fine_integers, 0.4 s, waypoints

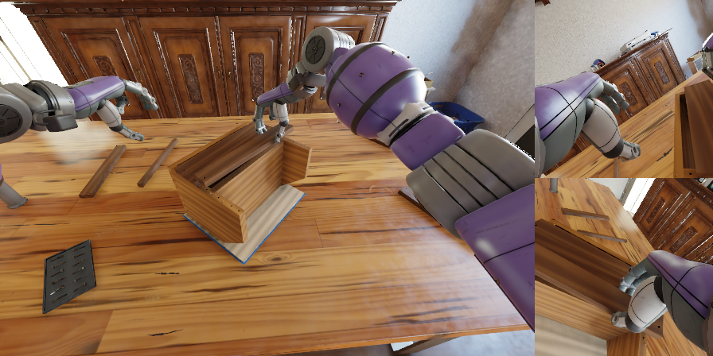R 639 96 234, -7 5 -100, 52 85 1, 30, tips 15 23 124, 23 68 125, 7 68 125, -10 43 56. L 538 351 302, 52 -13 -85, -85 0 -52, 59, tips 15 -10 124, 24 -84 125, 6 -84 125, -10 -40 66. Base. Head 11 43. Camera 181 15 516, 72 14 -68, 18 -98 0
63935,9563,23430,-8239,-29473,-474,3020,1474,2312,12395,2327,6835,12549,670,6828,12485,-1009,4332,5577,53849,35063,30213,-19209,19914,-6755,5907,1484,-975,12417,2391,-8359,12550,643,-8404,12522,-976,-4010,6585,0,0,0,1855,7461

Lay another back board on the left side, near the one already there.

63961,9546,21514,-8218,-29314,-561,1548,1919,6018,10991,2060,4861,11927,575,5124,11886,-1008,4339,5580,53835,35054,30226,-19203,19918,-6757,5946,1507,-902,12457,2388,-8397,12584,644,-8410,12519,-982,-4085,6578,0,1,0,1828,7470
